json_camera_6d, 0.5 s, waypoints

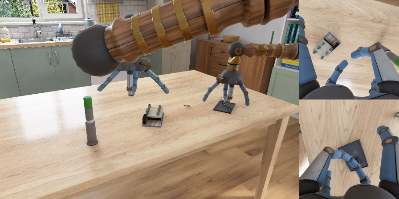R 422 9 1210, -5 92 38, 13 -37 92, 0, tips 0 -9 163, 115 0 177, 0 9 163, -115 0 177. L -72 -26 950, 0 93 38, -9 37 -92, 22, tips 0 21 163, 146 0 157, 0 -21 163, -146 0 158. Base. Camera 524, 0 -93 -38
{"right": {"position": [0.422, 0.009, 1.210], "rotation": [-0.990, -0.098, 0.101, 0.131, -0.373, 0.918], "gripper": 0.000, "thumb": [0.000, -0.009, 0.163], "index": [0.115, 0.000, 0.177], "middle": [0.000, 0.009, 0.163], "ring": [-0.115, 0.000, 0.177]}, "left": {"position": [-0.072, -0.026, 0.950], "rotation": [0.996, 0.038, -0.084, -0.092, 0.374, -0.923], "gripper": 0.022, "thumb": [0.000, 0.021, 0.163], "index": [0.146, 0.000, 0.157], "middle": [0.000, -0.021, 0.163], "ring": [-0.146, 0.000, 0.158]}, "base": [0.000, 0.000, 0.000]}

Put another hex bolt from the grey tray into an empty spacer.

{"right": {"position": [0.350, -0.040, 1.196], "rotation": [-0.915, -0.276, -0.296, -0.182, -0.372, 0.910], "gripper": 0.000, "thumb": [0.000, -0.006, 0.160], "index": [0.115, 0.000, 0.177], "middle": [0.000, 0.003, 0.157], "ring": [-0.115, 0.000, 0.177]}, "left": {"position": [-0.054, -0.044, 0.971], "rotation": [0.996, 0.038, -0.084, -0.092, 0.374, -0.923], "gripper": 0.022, "thumb": [0.000, 0.021, 0.163], "index": [0.146, 0.000, 0.157], "middle": [0.000, -0.020, 0.163], "ring": [-0.146, 0.000, 0.158]}, "base": [0.000, 0.000, 0.000]}
